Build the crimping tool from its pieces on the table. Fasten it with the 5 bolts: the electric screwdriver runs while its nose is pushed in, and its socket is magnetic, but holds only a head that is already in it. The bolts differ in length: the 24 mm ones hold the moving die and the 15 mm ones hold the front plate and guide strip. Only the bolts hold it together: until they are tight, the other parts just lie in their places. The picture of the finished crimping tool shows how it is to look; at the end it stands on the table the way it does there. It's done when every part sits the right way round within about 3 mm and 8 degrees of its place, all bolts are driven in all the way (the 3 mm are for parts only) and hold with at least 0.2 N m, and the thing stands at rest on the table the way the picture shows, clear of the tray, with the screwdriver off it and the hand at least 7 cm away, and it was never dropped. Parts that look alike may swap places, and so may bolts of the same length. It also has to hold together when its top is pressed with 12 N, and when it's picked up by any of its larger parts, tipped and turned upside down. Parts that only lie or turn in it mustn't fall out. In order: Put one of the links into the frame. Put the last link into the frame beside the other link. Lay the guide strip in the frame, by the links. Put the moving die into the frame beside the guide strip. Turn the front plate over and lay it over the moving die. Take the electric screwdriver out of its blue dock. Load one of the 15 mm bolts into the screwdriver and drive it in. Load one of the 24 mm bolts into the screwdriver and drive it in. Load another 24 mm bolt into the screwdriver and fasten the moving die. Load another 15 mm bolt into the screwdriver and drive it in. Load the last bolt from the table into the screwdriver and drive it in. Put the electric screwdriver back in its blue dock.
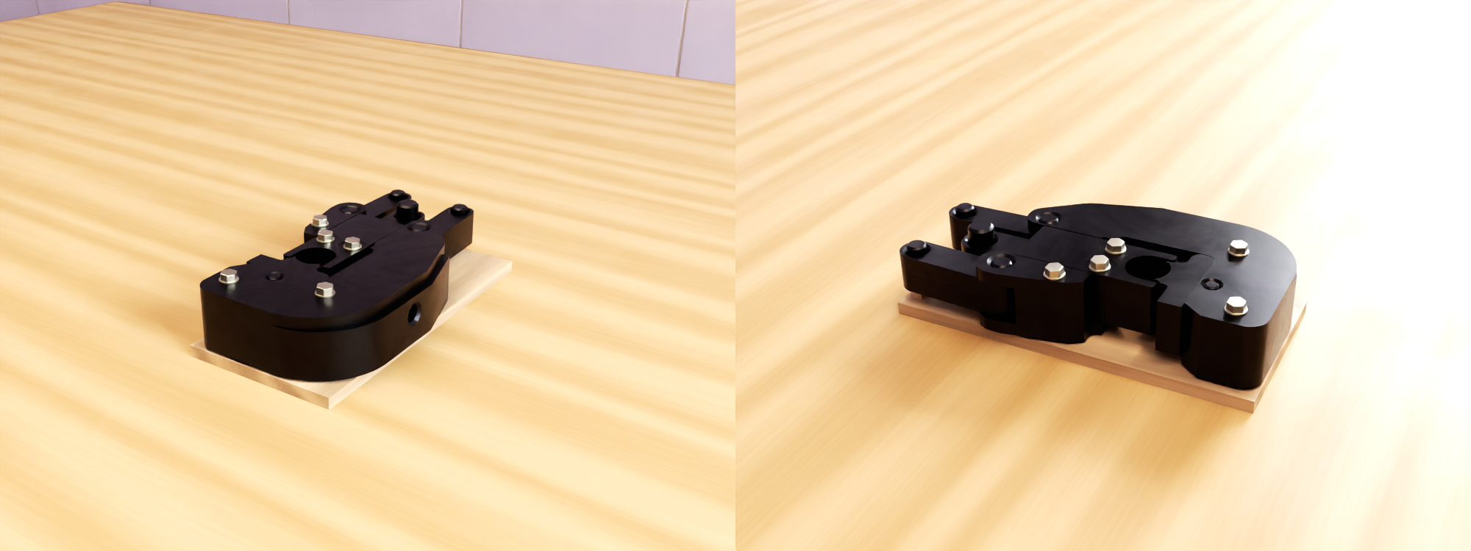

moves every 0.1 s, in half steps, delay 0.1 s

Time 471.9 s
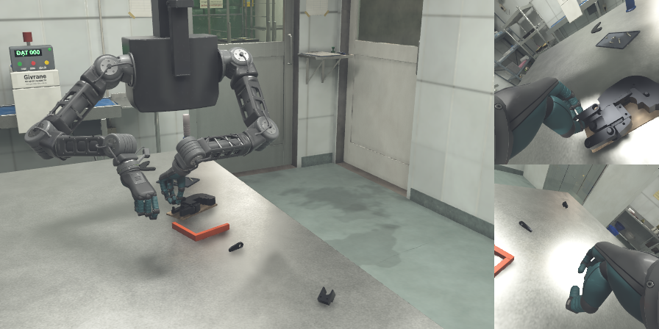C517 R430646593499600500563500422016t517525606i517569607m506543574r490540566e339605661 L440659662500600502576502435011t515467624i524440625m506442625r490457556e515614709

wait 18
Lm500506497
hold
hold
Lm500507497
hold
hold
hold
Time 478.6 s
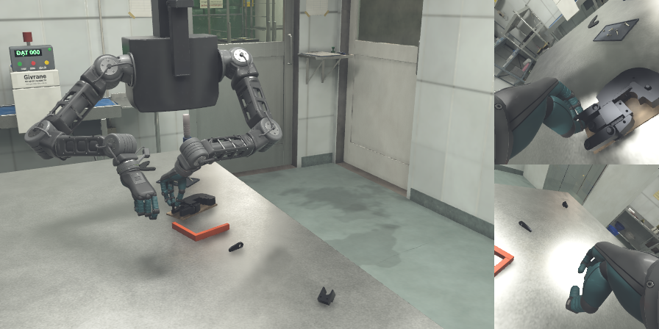C517 R430646593499600500563500422016t517525606i517569607m506543574r490540566e339605661 L440661663493600494575501434011t516467624i524440625m507441625r490457556e518616712

L501500498
L503500500501500498500
hold
L500502500501500498500
L500502500504500498500t501486496
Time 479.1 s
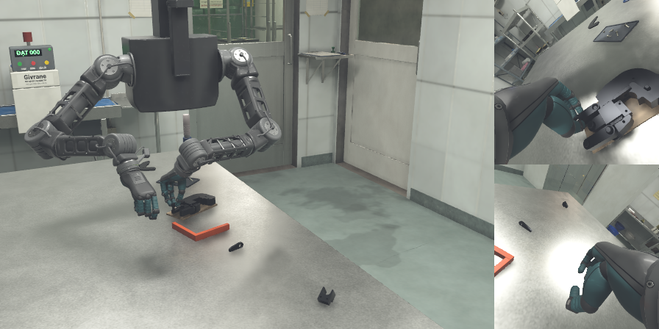C517 R430646593499600500563500422016t517525606i517569607m506543574r490540566e339605661 L440661663495600496575501434011t516467624i524440625m507441625r490457556e517616712

L500502500
L501504498501500498500
L502506501m499507497
L502506501
L503506503t502486495
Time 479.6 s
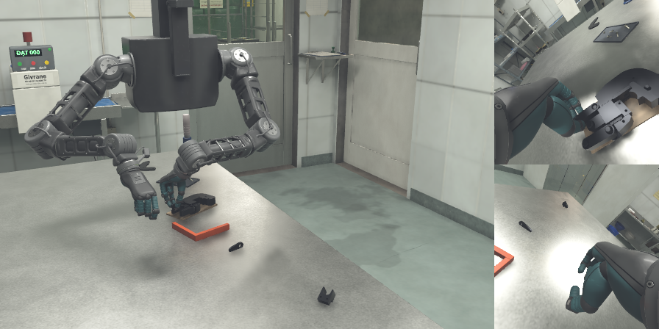C517 R430646593499600500563500422016t517525606i517569607m506543574r490540566e339605661 L440662663496600497575501434011t516466624i524440625m507441625r490457556e516615711

L503506503
L502508501
L502510501
L502510501
L502510501
